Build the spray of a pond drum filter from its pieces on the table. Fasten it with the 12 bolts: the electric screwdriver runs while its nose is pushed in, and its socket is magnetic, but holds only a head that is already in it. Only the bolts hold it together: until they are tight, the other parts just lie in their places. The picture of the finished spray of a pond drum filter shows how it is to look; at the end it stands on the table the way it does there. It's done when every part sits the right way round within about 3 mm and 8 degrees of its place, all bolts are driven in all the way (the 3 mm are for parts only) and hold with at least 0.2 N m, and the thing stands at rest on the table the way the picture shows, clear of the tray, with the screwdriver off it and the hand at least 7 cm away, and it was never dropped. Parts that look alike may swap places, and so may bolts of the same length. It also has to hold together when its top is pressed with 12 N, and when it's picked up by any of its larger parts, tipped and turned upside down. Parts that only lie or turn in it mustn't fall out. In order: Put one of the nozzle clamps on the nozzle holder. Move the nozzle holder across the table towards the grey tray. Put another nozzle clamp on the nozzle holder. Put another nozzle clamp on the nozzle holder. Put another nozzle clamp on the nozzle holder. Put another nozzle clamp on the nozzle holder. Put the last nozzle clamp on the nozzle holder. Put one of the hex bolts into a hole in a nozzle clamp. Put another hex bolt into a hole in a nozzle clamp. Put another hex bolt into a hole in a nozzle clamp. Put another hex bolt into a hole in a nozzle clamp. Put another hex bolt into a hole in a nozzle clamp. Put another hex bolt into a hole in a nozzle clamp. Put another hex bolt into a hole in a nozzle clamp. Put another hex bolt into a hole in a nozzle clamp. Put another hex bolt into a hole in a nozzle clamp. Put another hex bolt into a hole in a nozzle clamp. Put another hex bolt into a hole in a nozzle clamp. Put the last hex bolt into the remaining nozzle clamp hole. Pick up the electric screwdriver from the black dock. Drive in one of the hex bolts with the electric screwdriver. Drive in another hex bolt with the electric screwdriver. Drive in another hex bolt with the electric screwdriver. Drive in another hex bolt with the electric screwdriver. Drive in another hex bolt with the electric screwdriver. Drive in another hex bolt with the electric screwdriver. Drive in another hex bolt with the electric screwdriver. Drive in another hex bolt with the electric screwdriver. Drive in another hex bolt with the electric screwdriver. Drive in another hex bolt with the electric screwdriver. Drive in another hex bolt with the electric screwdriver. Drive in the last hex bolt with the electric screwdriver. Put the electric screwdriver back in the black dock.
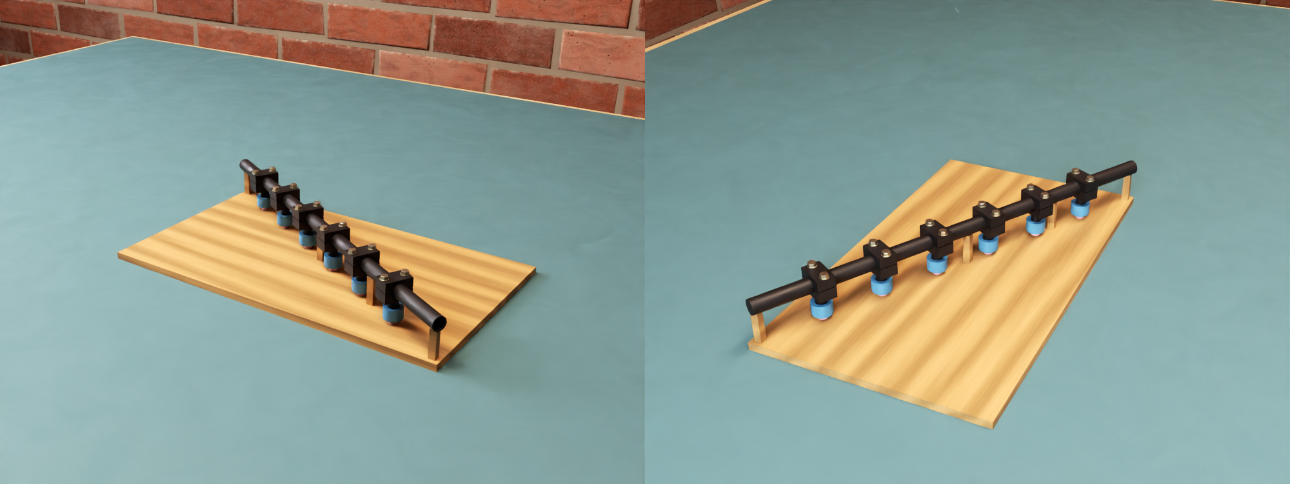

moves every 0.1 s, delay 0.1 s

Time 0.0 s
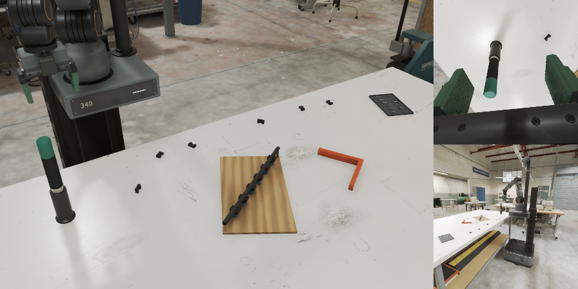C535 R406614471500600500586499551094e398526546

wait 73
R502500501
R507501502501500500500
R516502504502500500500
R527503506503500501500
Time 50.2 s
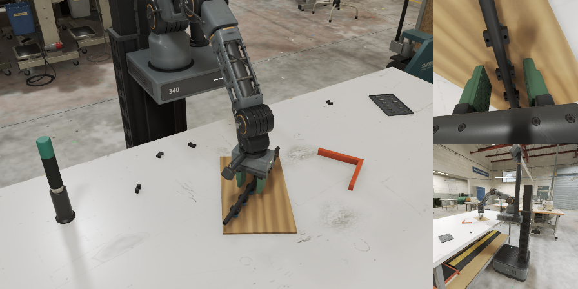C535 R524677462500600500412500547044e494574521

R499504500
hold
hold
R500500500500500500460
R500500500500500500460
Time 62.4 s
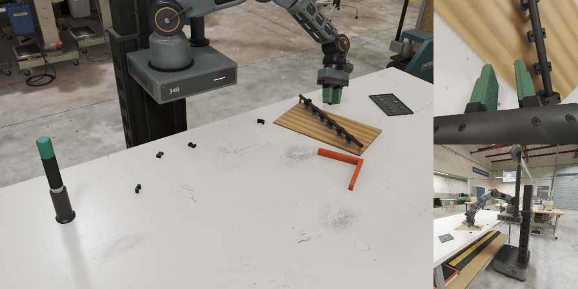C535 R600674570495578438408472472025e537581594

R508505534482488478500
R507505529488487479500
R506503520492490484500
R503502513496493489500
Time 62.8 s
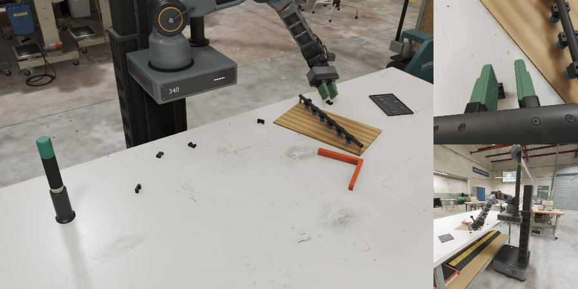C535 R603676585528554421408492461025e535585608

R501501506498496494500
R500500502
hold
hold
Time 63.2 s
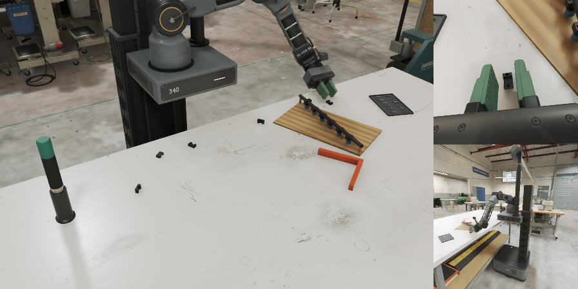C535 R604677588539547421411500455025e535587611

hold
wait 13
R500502500
R500504500
R500505500
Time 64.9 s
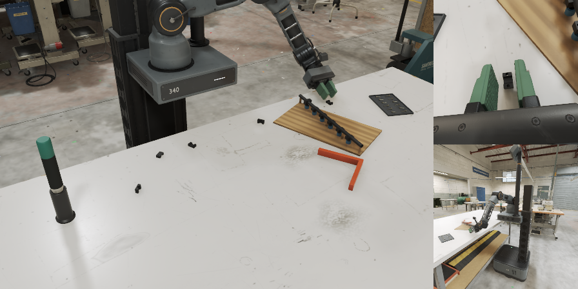C535 R604677588539547421410499456025e535587611

R500506500500499500500
R500507500
R500506501
R501504501
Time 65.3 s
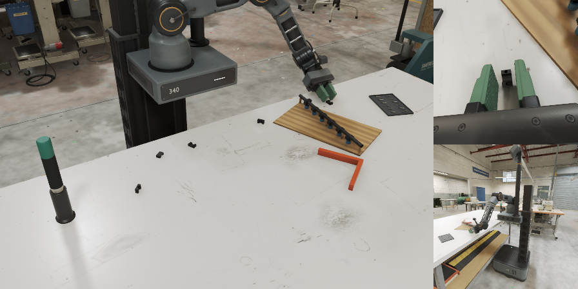C535 R604680588540547421411499455025e535589611

hold
hold
R499500499500500500475
hold
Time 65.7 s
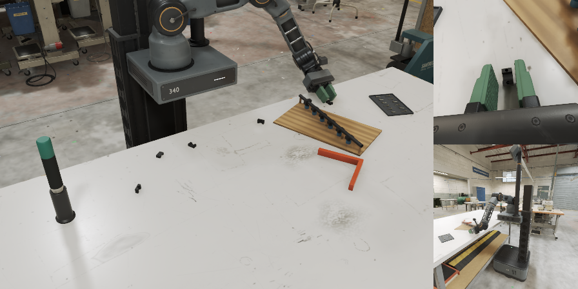C535 R604681589540547421411499455025e535590612

R500500500
hold
hold
hold
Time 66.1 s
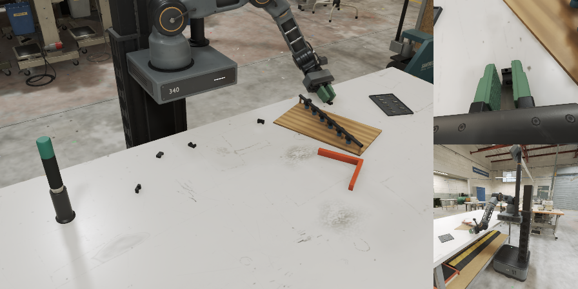C535 R604681588540547421411499455014e535590612

hold
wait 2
R500497500
R500494500
R500492499
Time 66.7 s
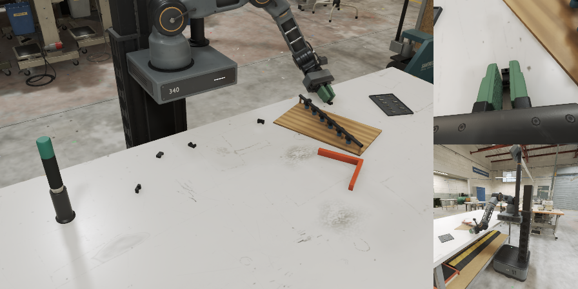C535 R604681588540547421411499455013e535590612

R500492499
R500494500
hold
hold
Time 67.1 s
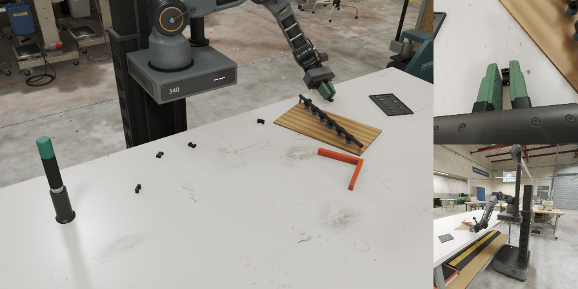C535 R604677588540547421411499455013e535587611

hold
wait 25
R499498500502499501500
R499496499504499503500
R499495499508497507500
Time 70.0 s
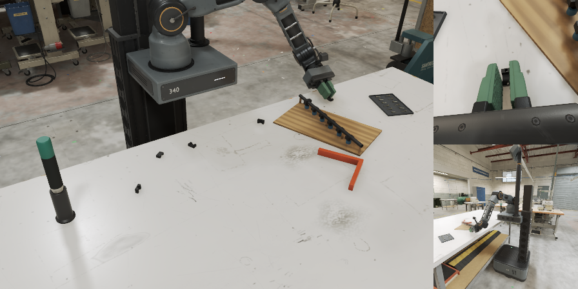C535 R604677588540549423411499454013e535586611

R499495500515495513500
R498496500520494518500
R498498500522493520500
R498499501522492520500
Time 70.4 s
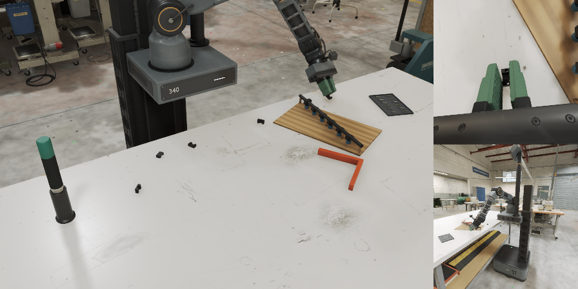C535 R603675588532573440416492446013e533576606

R498499502521493518500
R498501501520493517500
R498502501520493518500
R498503501521493519500
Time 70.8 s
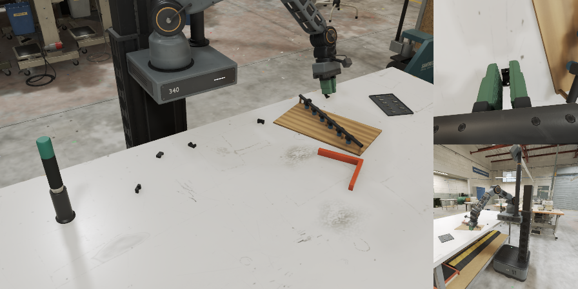C535 R602675589513594469425489434013e533571598

R497504502522493519500
R497504503522493519500
R497505503521493519500
R497505502519493517500
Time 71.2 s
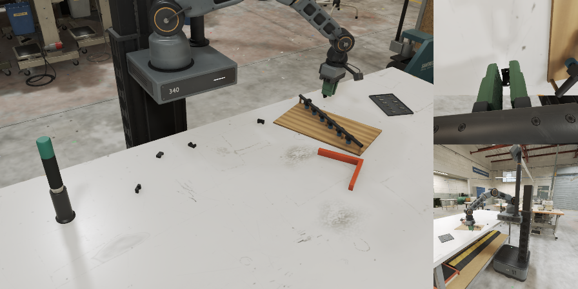C535 R602676590487599500436492424013e537578590

R497505502517494514500
R498505502514496512500
R498505501510497510500
R498505501507497507500
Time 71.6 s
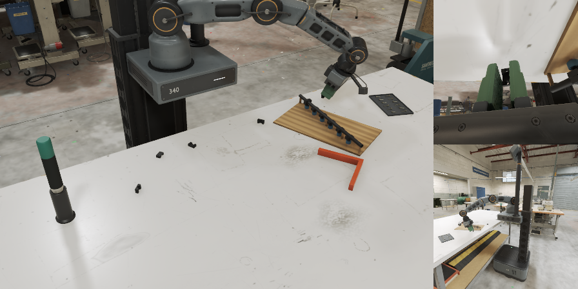C535 R601678591467592521443498418013e540596584

R498504501505498505500
R499505501503499503500
R499505500
R499504500
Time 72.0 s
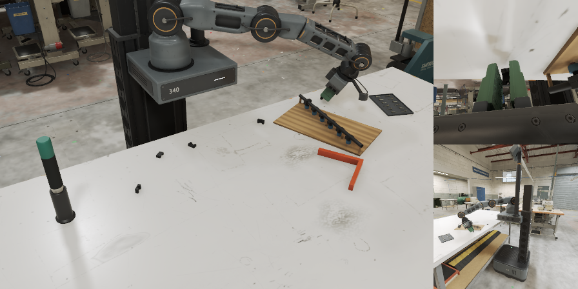C535 R600680592460588526446500416013e540609583

R500503500
hold
hold
hold
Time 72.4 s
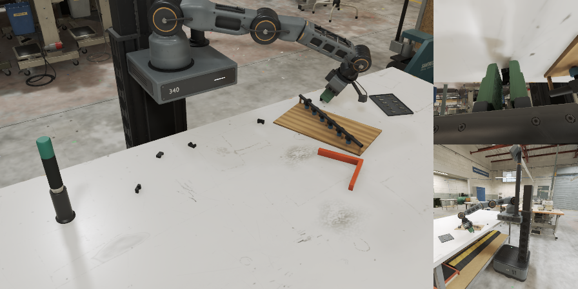C535 R600681592460588526446500416013e540611583

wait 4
R500501500
R500502500
R500502500
R500502500
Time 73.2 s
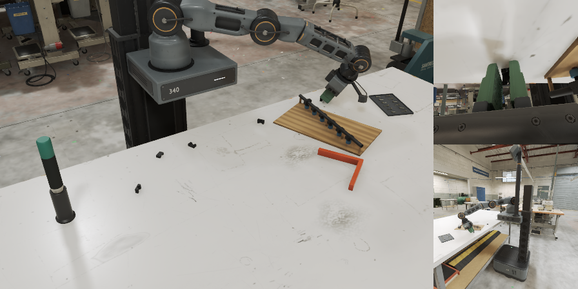C535 R600682592460588526446500416013e540612583

R500502499
R500502499
R500500500
hold
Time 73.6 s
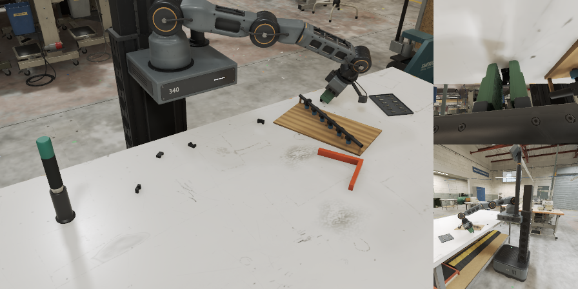C535 R600682592460588526446500416013e540614583

hold
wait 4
R500500500500500500514
R500500499500500500512
hold
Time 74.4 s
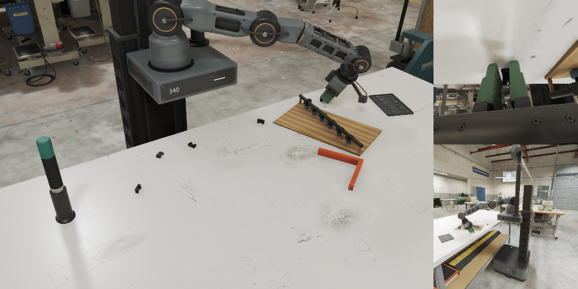C535 R601682592460588526446500416013e540613583

hold
hold
hold
hold
hold
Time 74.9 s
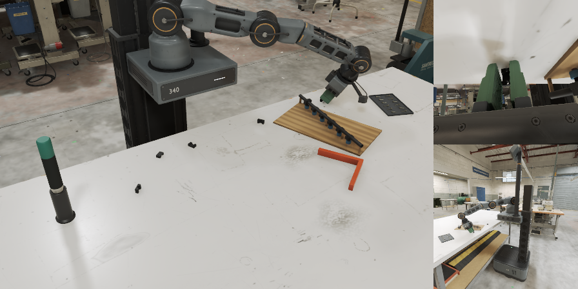C535 R601682591460588526446500416018e540613583

hold
hold
hold
R500499501499500498500
R500499500498500497500
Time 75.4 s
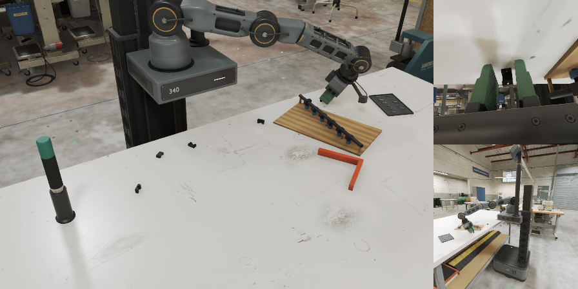C535 R601682591460588526446500416025e540613583

R500498500498500496500
R501499500496500494500
R501498499494500492500
R501498499493500490500
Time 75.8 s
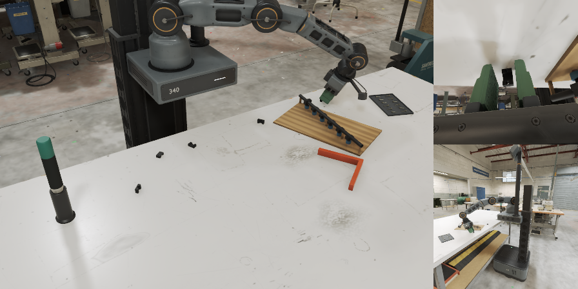C535 R601682591468592521446500416025e540602584

R501497499492500487500
R501496499490500485500
R500496499489500483500
R500496500487500480500
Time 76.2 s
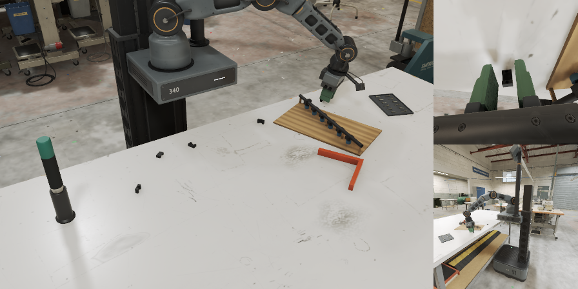C535 R601681591487599508445500416025e539585586

R500495499485500478500
R500495500486500479500
R500496501488500481500
R500497502490500484500
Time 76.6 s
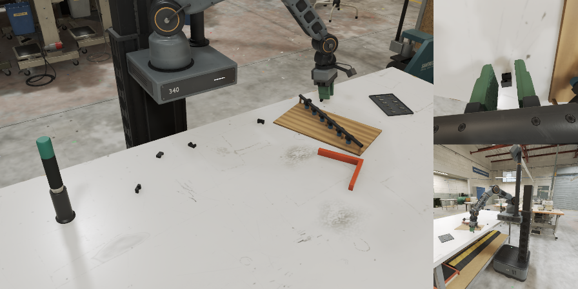C535 R601679590518598488445500416025e534571592

R500498501491500487500
R500498500493500489500
R500498500494500491500
R500498500493500491500
